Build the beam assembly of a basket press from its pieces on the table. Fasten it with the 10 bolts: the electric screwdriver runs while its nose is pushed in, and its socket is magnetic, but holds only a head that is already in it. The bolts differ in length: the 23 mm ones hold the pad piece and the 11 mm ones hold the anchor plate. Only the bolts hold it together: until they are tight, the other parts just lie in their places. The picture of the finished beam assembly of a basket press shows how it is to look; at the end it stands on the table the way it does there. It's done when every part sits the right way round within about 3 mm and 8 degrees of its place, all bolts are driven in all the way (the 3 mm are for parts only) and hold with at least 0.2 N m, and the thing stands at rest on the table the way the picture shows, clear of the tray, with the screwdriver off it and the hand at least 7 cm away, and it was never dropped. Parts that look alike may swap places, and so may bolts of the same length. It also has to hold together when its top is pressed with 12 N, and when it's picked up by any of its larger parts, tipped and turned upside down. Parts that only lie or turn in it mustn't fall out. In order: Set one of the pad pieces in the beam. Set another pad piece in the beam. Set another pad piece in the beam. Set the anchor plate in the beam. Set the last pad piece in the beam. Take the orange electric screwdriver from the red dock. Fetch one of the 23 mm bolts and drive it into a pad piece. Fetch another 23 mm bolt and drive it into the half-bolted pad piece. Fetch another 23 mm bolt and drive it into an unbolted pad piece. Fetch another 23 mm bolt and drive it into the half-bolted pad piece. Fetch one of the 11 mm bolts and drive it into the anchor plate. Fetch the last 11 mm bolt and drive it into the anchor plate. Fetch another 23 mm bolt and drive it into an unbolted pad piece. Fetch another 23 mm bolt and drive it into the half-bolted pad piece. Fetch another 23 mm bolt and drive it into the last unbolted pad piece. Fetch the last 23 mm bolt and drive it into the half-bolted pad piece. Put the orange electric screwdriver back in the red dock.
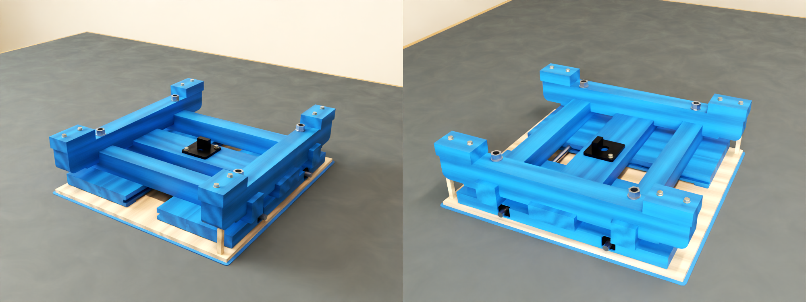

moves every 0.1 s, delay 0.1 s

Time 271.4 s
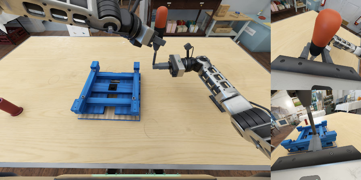C552 R520581350400507500500500600000e589578279 L524551352575550543550499413036e421502299 E500552

hold
hold
hold
hold
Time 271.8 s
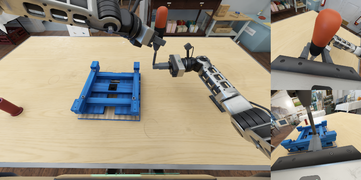C552 R521581350400507500500500600000e589578279 L524551352575550543550499413036e421502299 E500552

hold
hold
hold
hold
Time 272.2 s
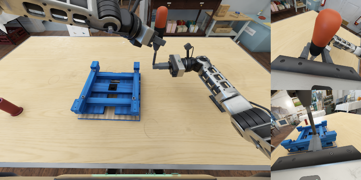C552 R521581350400507500500500600000e589578279 L524551352575550543550499413036e421502299 E500552

hold
hold
hold
hold
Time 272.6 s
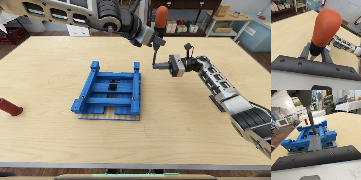C552 R520581350400507500500500600000e589578279 L524551352575550543550499413036e421502299 E500552

hold
hold
hold
hold
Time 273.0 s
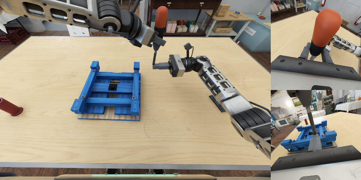C552 R520581350400507500500500600000e589578279 L524551352575550543550499413036e421502299 E500552

hold
hold
hold
hold
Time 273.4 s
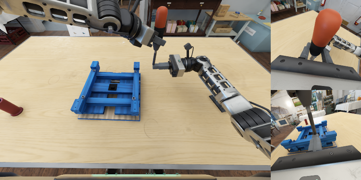C552 R521581350400507500500500600000e589578279 L524551352575550543550499413036e421502299 E500552

hold
hold
hold
R500500500500500501514
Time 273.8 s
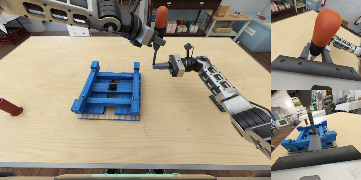C552 R521581350400507500500500600000e589578279 L524551352575550543550499413036e421502299 E500552

R500500500500500501512
L501499499
hold
hold
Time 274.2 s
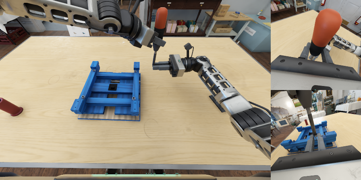C552 R521581350400506500500500600012e589578279 L525552352575550542550499413036e421502299 E500552

hold
hold
R503500500
R506499500
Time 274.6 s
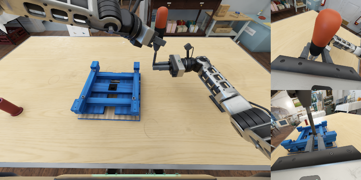C552 R521581350400506500500500600012e589578279 L525551352575550542550499413036e421502299 E500552

R511499499500500499500 L498497501
R516500498499500498500 L496495503
R522500497496501495500 L493494508
R528501495493501492500 L489495513e491509500
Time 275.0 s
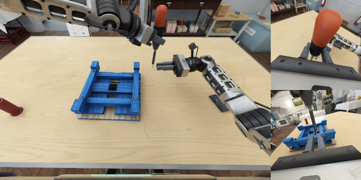C552 R527581349400508500500502600012e591577278 L524550353575550542550499413036e421501299 E500552

R533503493490502489500 L483495520
R536504492488503485500 L477497525
R538505490485504482500 L474499529501500500500
R540507488483506480500 L473503531
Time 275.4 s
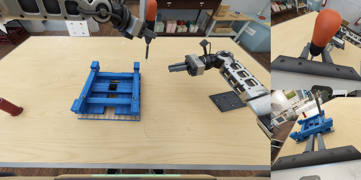C552 R542582346404528501506518598012e602571275 L515549363575550542550499413036e415509299 E500552

R541508488483507480500 L476506527501499499500
R541509489484508479500 L482508520
R542510488485510479500 L488509513
R542510487486511479500 L492510507
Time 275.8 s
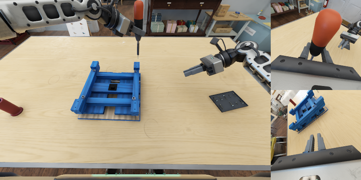C552 R560586341418557501527537589012e613561270 L506552374575549544551499414036e412520300 E500552

R542511487486512479500 L496509503
R542511488487513479500 L499507501
R542512488489514479500 L500504500
R542511487490515479500 L500503499
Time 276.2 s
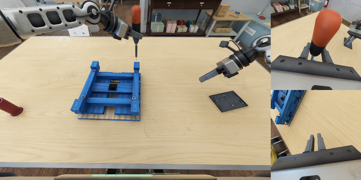C552 R579591336441581501556540573012e620552265 L504556375575549544551499414036e412524300 E500552

R543512487491516479500 L500501499
R545514487492516479500
R544515488494516480500
R541515489496516480500
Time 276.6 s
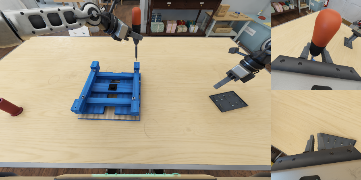C552 R599597331470595501582525551012e624546259 L504557375575549544551499414036e412524300 E500552

R535516490497515482500
R530516491498512486500
R522515493498509490500
R515514497499506493500
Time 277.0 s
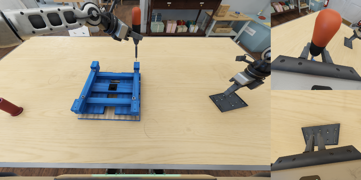C552 R614604326494600500595505532012e626544255 L504557375575549544551499414036e412524300 E500552

R507512499500503496500
R502510499500501498500
R501507500
R501504500
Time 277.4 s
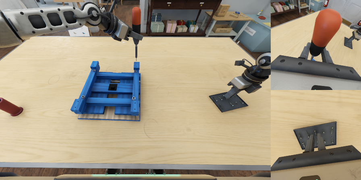C552 R617609326500600500596500527012e626545255 L504557375575549544551499414036e412524300 E500552

R500502500
hold
hold
hold
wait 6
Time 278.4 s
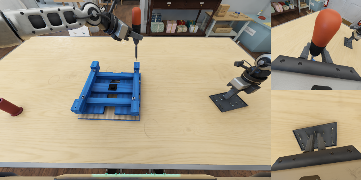C552 R617610326500600500596500527012e626545255 L504557375575549544551499414036e412524300 E500552

hold
hold
hold
hold
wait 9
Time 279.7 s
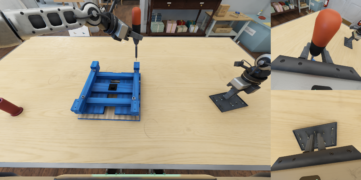C552 R617610326500600500596500527012e626545255 L504557375575549544551499414036e412524300 E500552

hold
hold
hold
hold
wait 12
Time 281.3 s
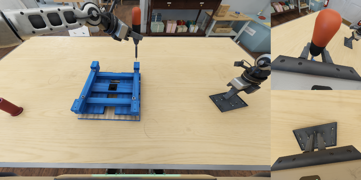C552 R617610326500600500596500527012e626545255 L504557375575549544551499414036e412524300 E500552

hold
hold
hold
hold
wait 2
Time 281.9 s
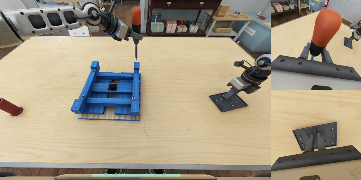C552 R617610326500600500596500527012e626545255 L504557375575549544551499414036e412524300 E500552

hold
hold
hold
hold
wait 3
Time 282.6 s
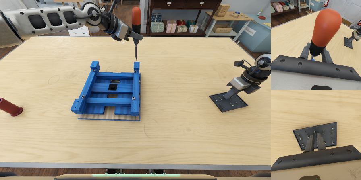C552 R617610326500600500596500527012e626545255 L504557375575549544551499414036e412524300 E500552

hold
hold
hold
hold
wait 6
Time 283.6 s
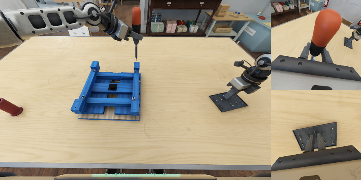C552 R617610326500600500596500527012e626545255 L504557375575549544551499414036e412524300 E500552

hold
hold
hold
hold
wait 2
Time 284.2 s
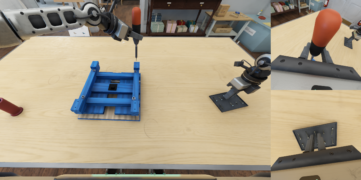C552 R617610326500600500596500527012e626545255 L504557375575549544551499414036e412524300 E500552

hold
hold
hold
hold
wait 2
